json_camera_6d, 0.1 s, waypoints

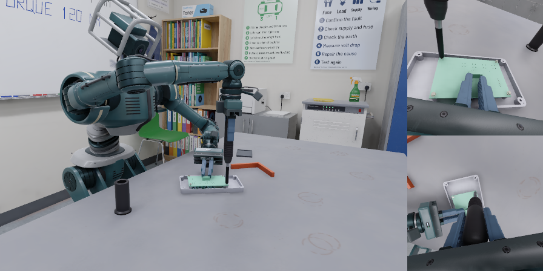R 83 1 878, -2 97 22, 12 22 -97, 31. L 10 139 971, -9 61 -79, -100 -4 9, 12. Base. Camera 379, 2 -98 -22
{"right": {"position": [0.083, 0.001, 0.878], "rotation": [0.993, -0.002, 0.122, 0.119, 0.223, -0.968], "gripper": 0.031}, "left": {"position": [0.010, 0.139, 0.971], "rotation": [-0.021, -0.791, -0.611, -0.995, -0.040, 0.086], "gripper": 0.012}, "base": [0.000, 0.000, 0.000]}

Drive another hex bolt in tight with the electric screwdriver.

{"right": {"position": [0.084, 0.003, 0.877], "rotation": [0.992, 0.000, 0.127, 0.124, 0.219, -0.968], "gripper": 0.000}, "left": {"position": [0.010, 0.142, 0.971], "rotation": [-0.020, -0.786, -0.618, -0.995, -0.042, 0.085], "gripper": 0.012}, "base": [0.000, 0.000, 0.000]}
